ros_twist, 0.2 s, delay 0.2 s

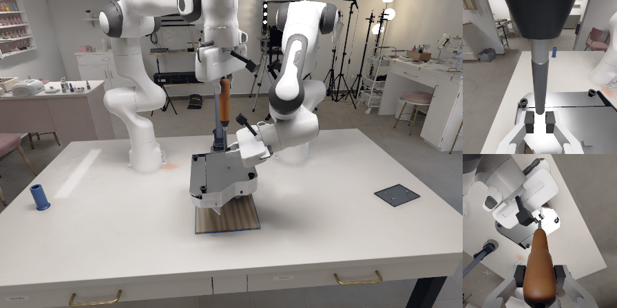R 498 6 489, 1 1 -100, 81 -59 0, 35. L 499 18 283, 0 -96 -27, -100 0 0, 14. Camera 1289 -27 695, -88 6 -47, 7 100 -2

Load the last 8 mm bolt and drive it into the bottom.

right_twist: {linear: {x: -0.005, y: 0.002, z: 0.014}, angular: {x: 0.00, y: 0.00, z: 0.00}}
right_gripper: {position: 0.025}
left_twist: {linear: {x: -0.001, y: 0.021, z: 0.005}, angular: {x: 0.00, y: 0.00, z: 0.00}}
left_gripper: {position: 0.014}
